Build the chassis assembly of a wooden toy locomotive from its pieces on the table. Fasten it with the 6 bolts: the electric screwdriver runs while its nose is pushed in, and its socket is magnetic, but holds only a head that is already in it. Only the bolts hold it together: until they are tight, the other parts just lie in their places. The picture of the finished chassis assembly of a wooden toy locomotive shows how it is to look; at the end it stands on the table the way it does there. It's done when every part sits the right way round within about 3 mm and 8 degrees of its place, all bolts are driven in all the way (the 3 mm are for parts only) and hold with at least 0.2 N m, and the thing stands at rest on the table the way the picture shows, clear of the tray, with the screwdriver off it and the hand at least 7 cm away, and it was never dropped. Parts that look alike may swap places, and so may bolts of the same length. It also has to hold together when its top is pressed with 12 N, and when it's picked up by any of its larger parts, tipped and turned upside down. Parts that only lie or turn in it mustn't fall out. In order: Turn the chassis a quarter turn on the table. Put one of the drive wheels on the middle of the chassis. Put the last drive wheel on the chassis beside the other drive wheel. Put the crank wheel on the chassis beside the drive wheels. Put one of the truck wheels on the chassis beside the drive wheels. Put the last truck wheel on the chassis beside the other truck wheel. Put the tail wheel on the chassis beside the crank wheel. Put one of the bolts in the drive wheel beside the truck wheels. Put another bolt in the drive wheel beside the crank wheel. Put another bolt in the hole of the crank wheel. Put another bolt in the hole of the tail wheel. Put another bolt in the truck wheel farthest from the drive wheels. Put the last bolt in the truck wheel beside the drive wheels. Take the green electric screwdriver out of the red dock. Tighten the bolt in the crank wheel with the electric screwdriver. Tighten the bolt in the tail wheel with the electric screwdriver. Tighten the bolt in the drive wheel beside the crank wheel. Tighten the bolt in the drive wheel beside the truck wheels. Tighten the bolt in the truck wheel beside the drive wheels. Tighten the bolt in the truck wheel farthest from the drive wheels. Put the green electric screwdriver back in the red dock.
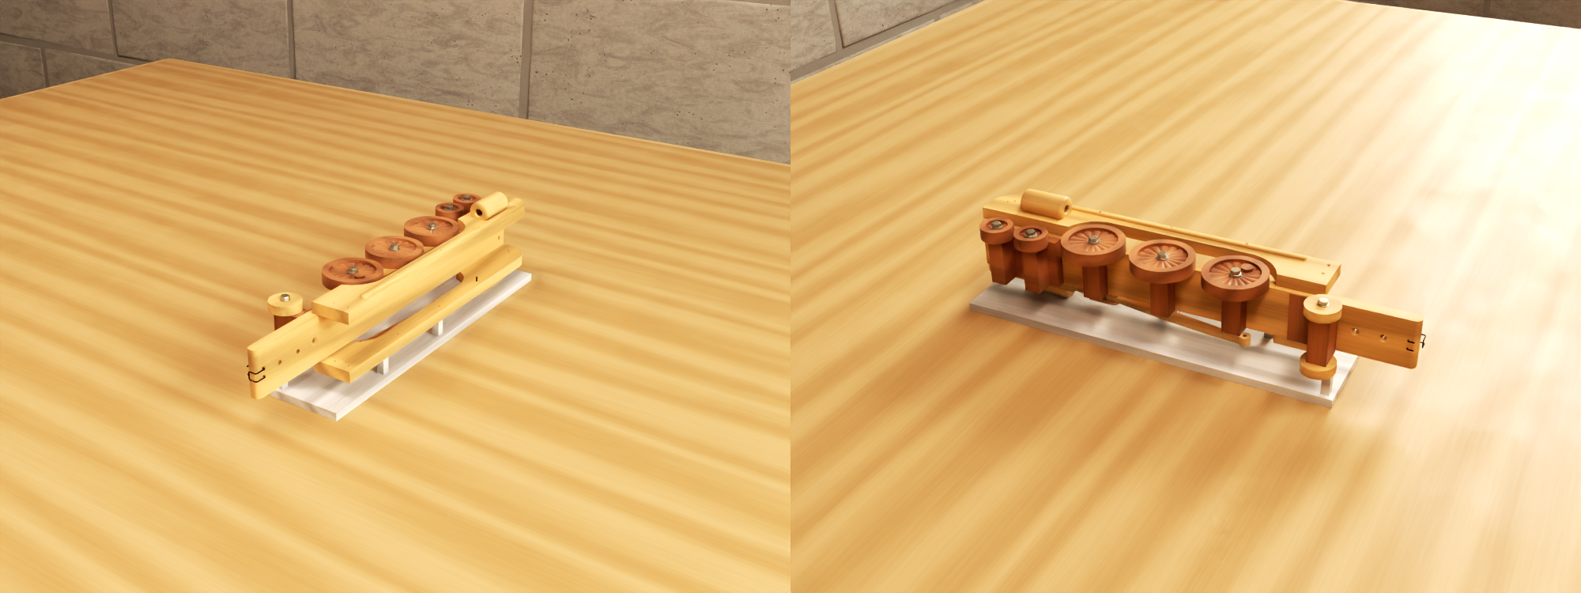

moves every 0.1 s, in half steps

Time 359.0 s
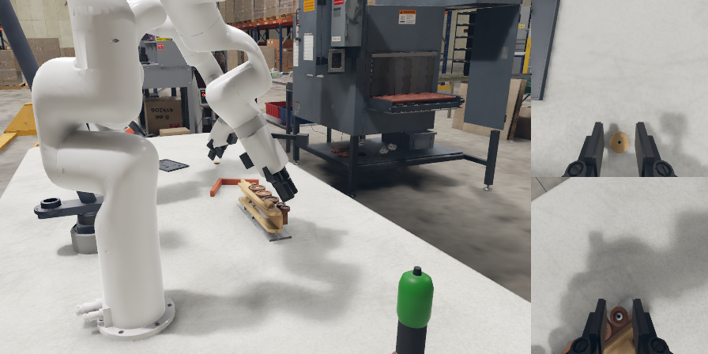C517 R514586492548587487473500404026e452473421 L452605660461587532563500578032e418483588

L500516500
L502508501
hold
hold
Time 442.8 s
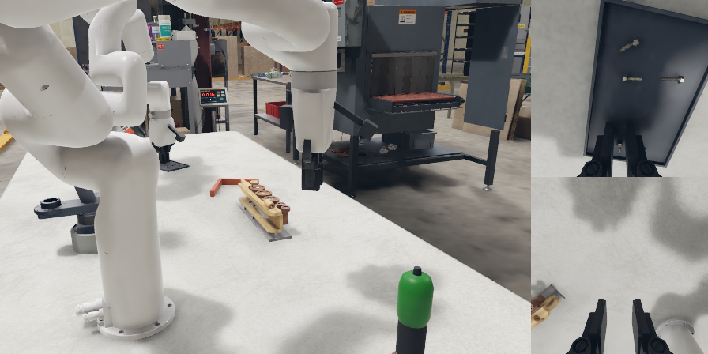C517 R522561435501600500473500404026e435481374 L403609661500600500446500416012e394476587

L500504500
hold
L501504498
hold
hold
L501504498500500500500
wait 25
L501504498500500500494
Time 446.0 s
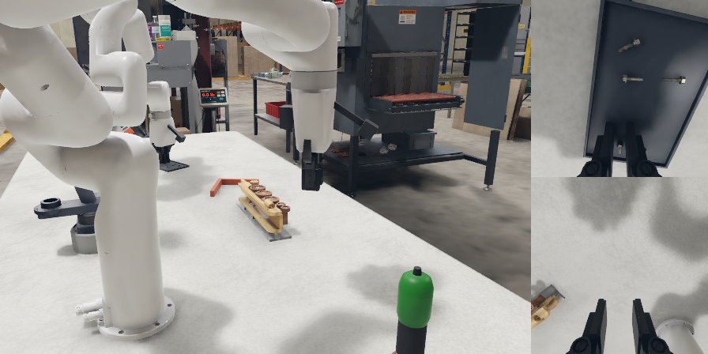C517 R522561435501600500473500404026e435481374 L403609661500600500447500415012e394476588

L501502498
hold
L500500500
hold
hold
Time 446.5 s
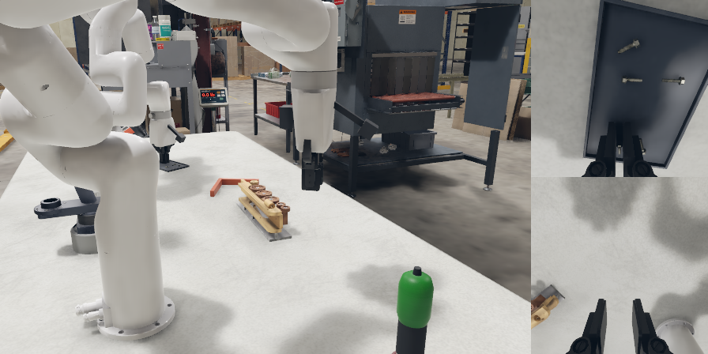C517 R522561435501600500473500404026e435481374 L403609661500600500447500415006e394476588

L500502500
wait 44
L500498500
L500492500
L501480498
L504468495497502500500
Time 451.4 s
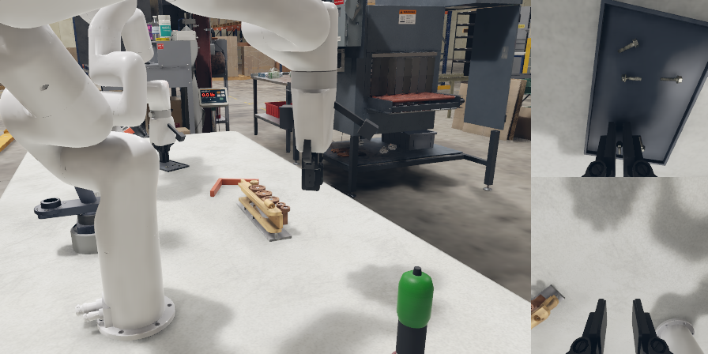C517 R522561435501600500473500404026e435481374 L403607661500600500447500415006e393475586

L512454481493508502500
L521444468488512503500
L533436449482518504500
L542438437478520506500
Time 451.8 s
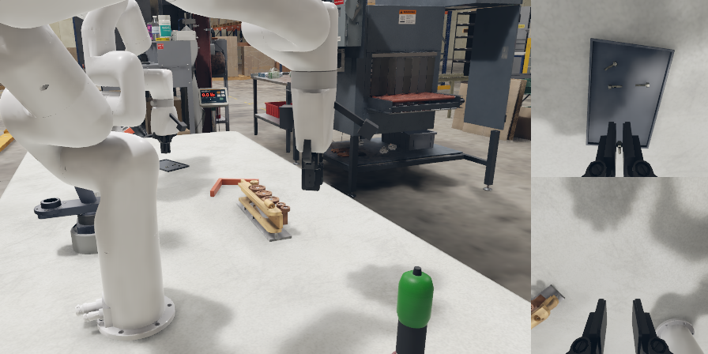C517 R522561435501600500473500404026e435481374 L407597654498600493440493420006e391473576

L549444427475522507500
L553456422474524505500
L555466419472524504500
L556474415472524504500
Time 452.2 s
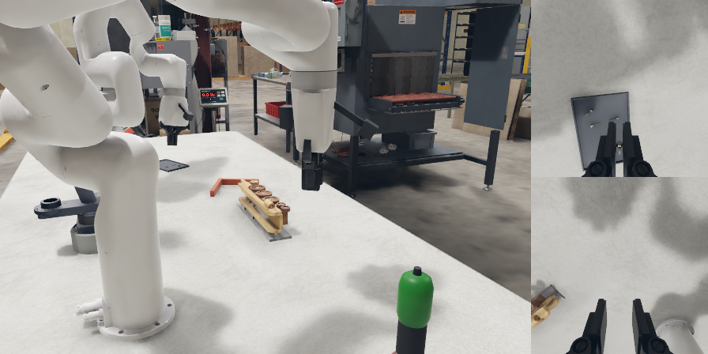C517 R522561435501600500473500404026e435481374 L418587638492597477428478434006e389472568

L559482414472522501500
L564484413471522499500
L566488412470522500500
L566492412471522499500
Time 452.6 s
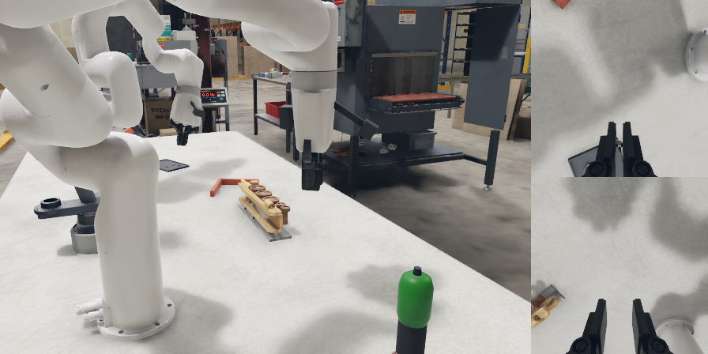C517 R522561435501600500473500404026e435481374 L429583622487592462420468449006e390472567

L563496412471520499500
L564496413470520497500
L566498412469520495500
L565498416470518493500
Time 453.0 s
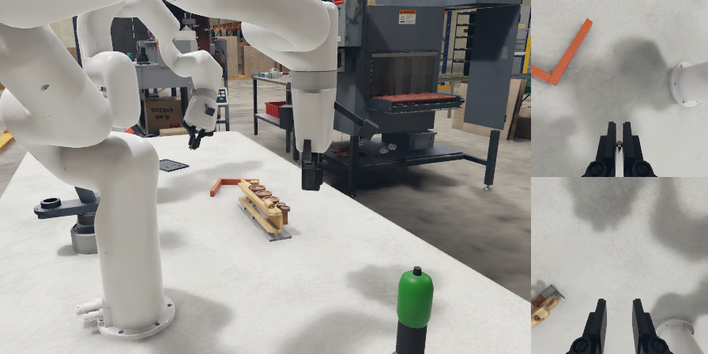C517 R522561435501600500473500404026e435481374 L443582602480582446413460472006e395472571

L566500412469518495500
L565498409469518495500
L562498409469518492500
L562498409470516490500
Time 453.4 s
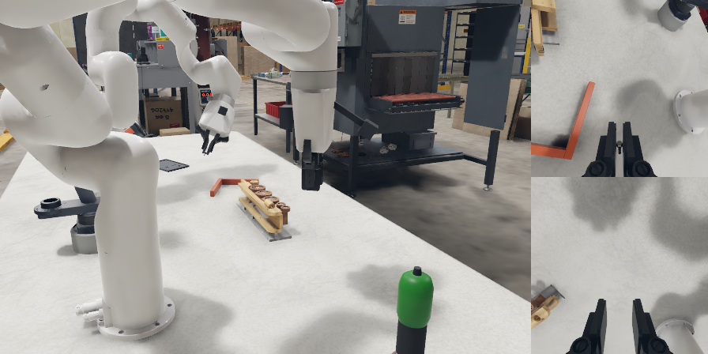C517 R522561435501600500473500404026e435481374 L457582583475569432409460493006e403474576

L562498414470514490500
L562496414469514492500
L560498413467514491500
L560498410468512489500
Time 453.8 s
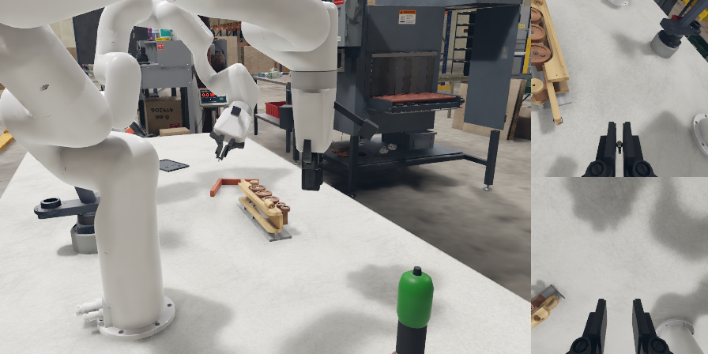C517 R522561435501600500473500404026e435481374 L469581565471555422407466511006e413478581

L557500413470510487500
L560502413468510486500
L560502415468508489500
L564500410468508489500
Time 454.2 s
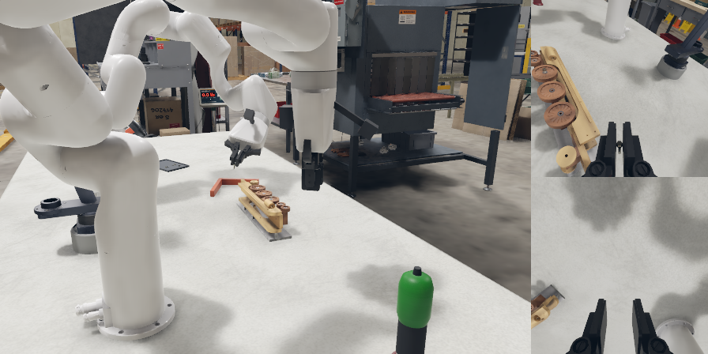C517 R522561435501600500473500404026e435481374 L480581549469542415406477523006e424485585

L564498410468506486500
L563500415468504486500
L557504423471504489500
L548510436476502489500
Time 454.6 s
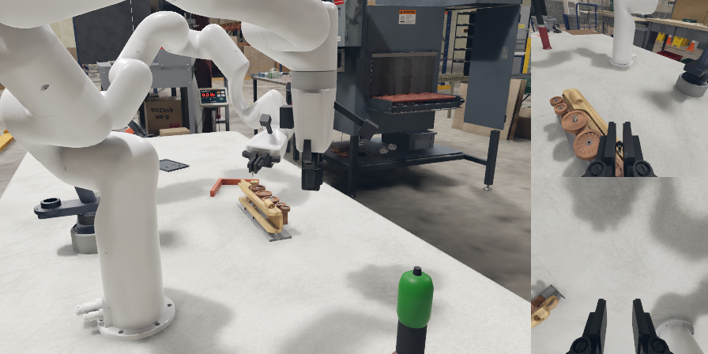C517 R522561435501600500473500404026e435481374 L494581529466522409406493533006e437496589

L536516455482500491500
L521520468489500494500
L510518483495500496500
L506516495
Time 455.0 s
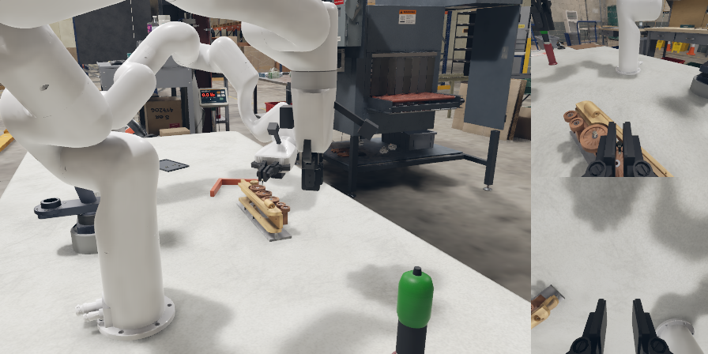C517 R522561435501600500473500404026e435481374 L499584521466515407406500535006e443503589

hold
L500504500
hold
hold
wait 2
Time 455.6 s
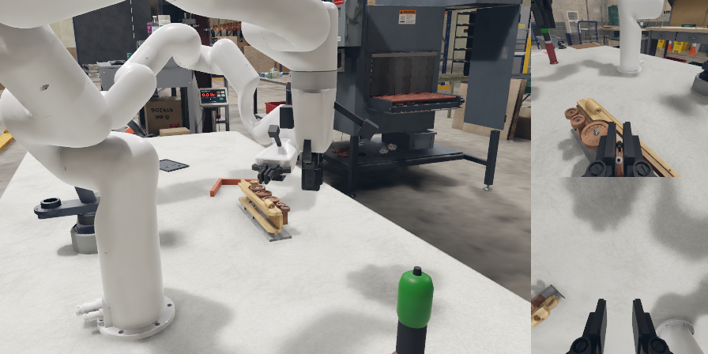C517 R522561435501600500473500404026e435481374 L500586521466515407406500534006e443504590

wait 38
L500502500
L500504500
L500508500498500499500
L501510498
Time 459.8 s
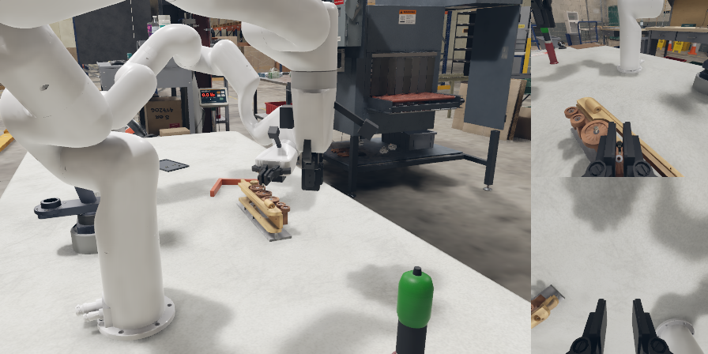C517 R522561435501600500473500404026e435481374 L500586521466515407406501534006e444505590

L501512498
L501510498
hold
L500504500
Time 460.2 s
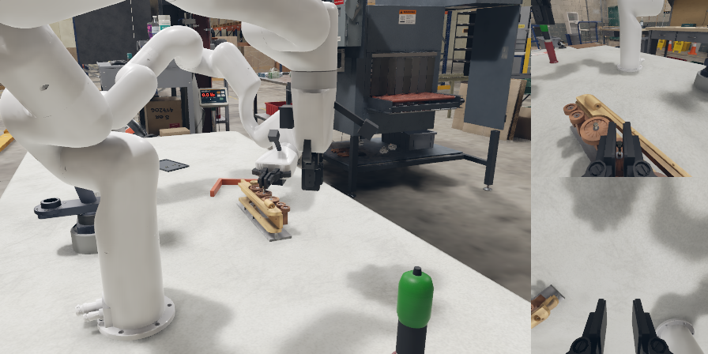C517 R522561435501600500473500404026e435481374 L500589521466515407406501534006e445506590

hold
hold
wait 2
Le493508522
hold
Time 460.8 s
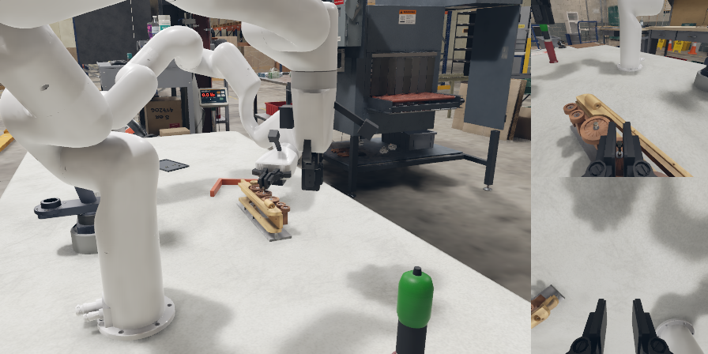C517 R522561435501600500473500404026e435481374 L500589521466515407406501534006e444507592

hold
L501498498498500499500
hold
hold
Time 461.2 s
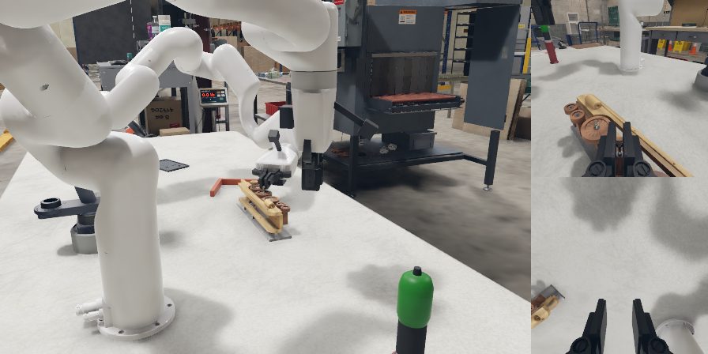C517 R522561435501600500473500404026e435481374 L500589521467514407406502534006e444508593

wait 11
L500502500
hold
L500504500
hold
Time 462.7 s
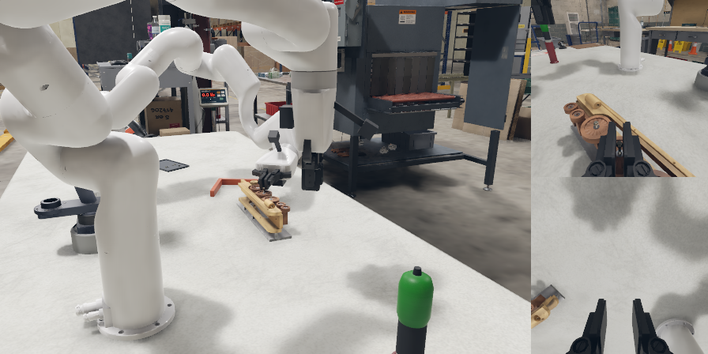C517 R522561435501600500473500404026e435481374 L500589521467514407406502534006e444508593

L498504499
hold
L500504500
hold
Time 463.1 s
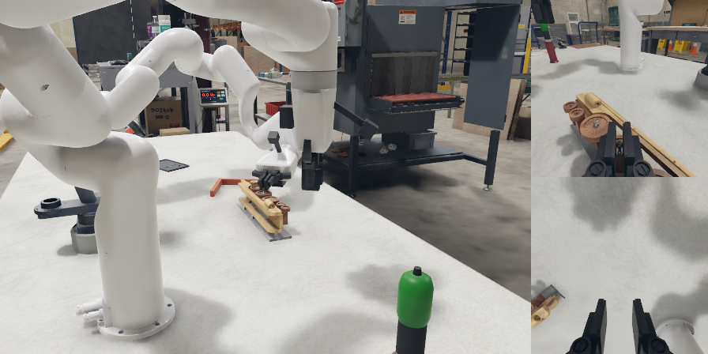C517 R522561435501600500473500404026e435481374 L500590521467514407406502534006e444508593

L500504500
hold
L500502500
L500502500
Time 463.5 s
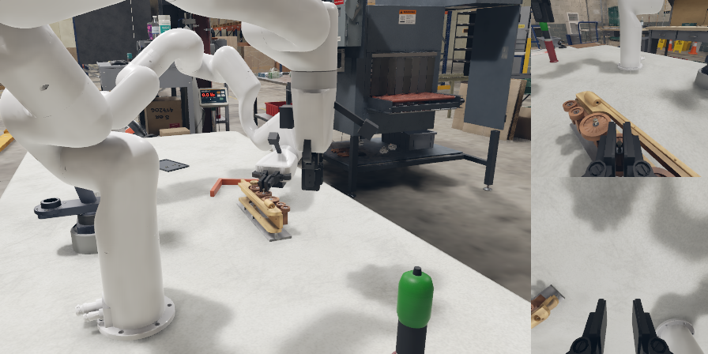C517 R522561435501600500473500404026e435481374 L500590521467514407406502534006e445508593

L500504500
hold
L500502500
hold
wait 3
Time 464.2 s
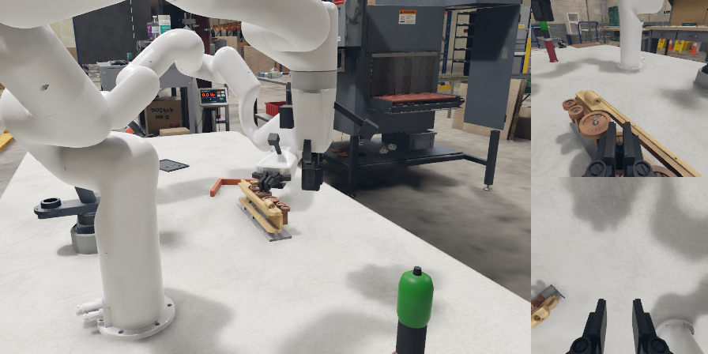C517 R522561435501600500473500404026e435481374 L500591521467514407406502534006e445509593

Le491514528
hold
hold
hold
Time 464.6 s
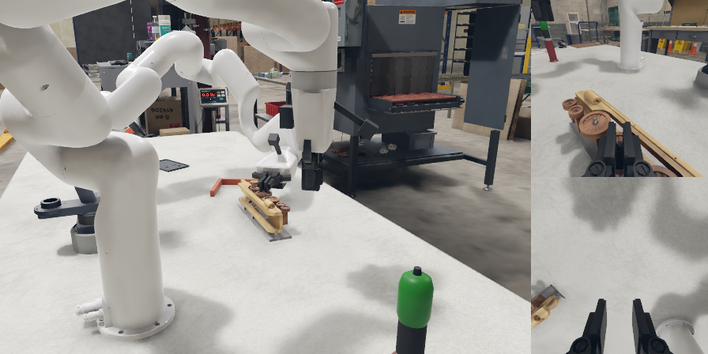C517 R522561435501600500473500404026e435481374 L500591521467514407406502534006e444511597

hold
hold
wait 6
L500500500500500500505
hold
